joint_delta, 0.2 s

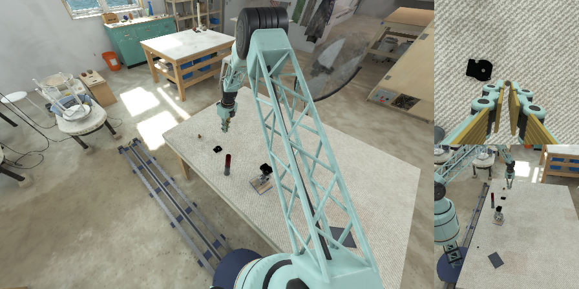R joints -21 62 82 2 33 -36, 889 340 191, 4 3 -100, 82 -57 1, 8. Torso joints 349. Base. Head 12 50. Camera 55 226 1014, 63 13 -77, 21 -98 0

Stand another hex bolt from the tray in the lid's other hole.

R493530495558459452499 B500500500
